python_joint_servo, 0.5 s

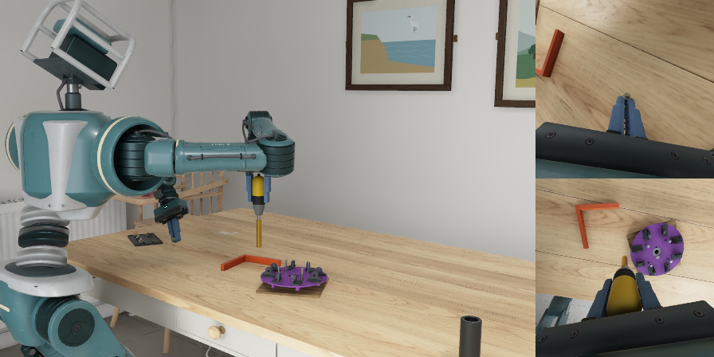R joints 89 44 -78 100 -89 102 31, 468 -201 235, 0 0 -100, 41 -91 0, 36. L joints 58 39 -64 64 101 -86 33, 507 216 44, -22 -52 -83, -32 84 -44, 4. Torso joints 369. Base. Camera -783 -1405 543, 72 68 -14, 68 -73 0
right.servo_j([1.552, 0.775, -1.358, 1.744, -1.550, 1.773, 0.549])
right.gripper.move(0.036)
left.servo_j([1.013, 0.683, -1.115, 1.117, 1.754, -1.499, 0.573])
left.gripper.move(0.004)
torso.move(0.369)
base.move(0.000, 0.000, 0.000)

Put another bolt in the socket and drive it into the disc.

right.servo_j([1.584, 0.448, -1.366, 1.643, -1.543, 1.782, 0.779])
right.gripper.move(0.000)
left.servo_j([0.884, 0.489, -1.008, 0.992, 2.055, -1.483, 1.079])
left.gripper.move(0.000)
torso.move(0.370)
